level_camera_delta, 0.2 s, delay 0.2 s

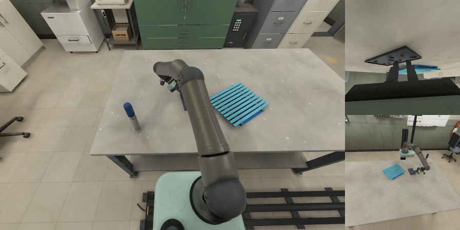R 83 639 625, 71 65 -27, 35 0 94, 18. Base. Camera 672, 0 82 57, 100 0 0

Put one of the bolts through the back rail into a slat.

R500509500500500500495
